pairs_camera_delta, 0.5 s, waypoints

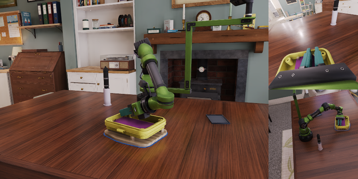R -41 96 912, -70 27 66, 64 -17 75, 14. Camera 343, -2 -98 -20

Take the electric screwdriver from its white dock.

position x=-6 y=-18 z=-1 rotation rx=-0.5 ry=+0.8 rz=+0.0
